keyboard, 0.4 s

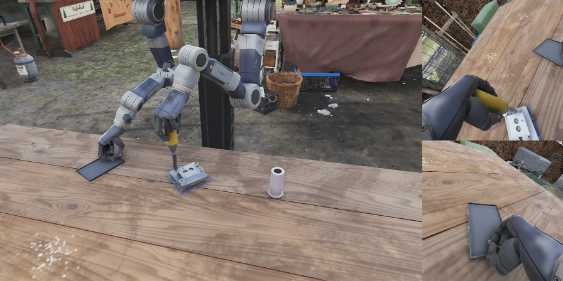R -404 663 925, 8 96 -25, -95 0 -30, 0, tips 18 40 105, 19 55 107, 7 44 67, -10 42 60, -21 41 54. L -143 467 784, 5 100 3, 71 -5 70, 28, tips 16 -24 124, 22 -67 125, 6 -66 125, -11 -43 56, -22 -42 51. Base. Camera 662, -2 54 84, 100 4 0

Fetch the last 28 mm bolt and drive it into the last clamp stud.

R> d2 r14 s1 q1 L> d9 r16 w2 i2 q3 j2 x15
